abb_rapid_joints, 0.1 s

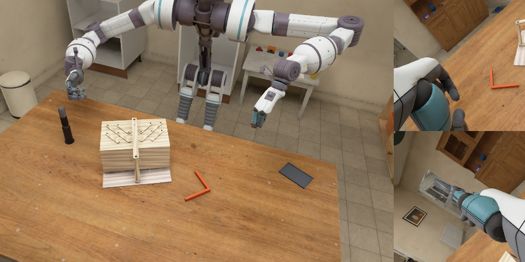R joints 14 62 -2 113 140 -23 14, 641 -309 390, 17 99 1, 99 -17 0, 0, tips 83 118 98, 33 100 130, 7 105 137. L joints 46 98 -34 132 73 -47 30, 522 400 330, 0 0 -100, -96 26 0, 8, tips 24 -38 133, 26 -79 135, 8 -54 93. Torso joints 517. Base. Camera 1587 381 1150, -74 -17 -65, -29 95 8
T_ROB_R: MoveAbsJ [14.1,62.2,-1.7,112.6,139.7,-23.1,13.9], vmax, fine, tool0;
T_ROB_R: g_MoveTo 0.0;
T_ROB_R: Set_thumb [83.2,117.7,98.0];
T_ROB_R: Set_index [33.0,100.4,129.7];
T_ROB_R: Set_middle [7.0,104.5,137.0];
T_ROB_L: MoveAbsJ [45.7,97.9,-34.4,131.6,73.5,-47.2,30.4], vmax, fine, tool0;
T_ROB_L: g_MoveTo 8.0;
T_ROB_L: Set_thumb [24.0,-37.9,133.4];
T_ROB_L: Set_index [26.4,-78.5,135.2];
T_ROB_L: Set_middle [8.3,-54.0,93.0];
Set_torso [516.6];
Set_base [0.0,0.0,0.0];

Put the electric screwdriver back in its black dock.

Stop;
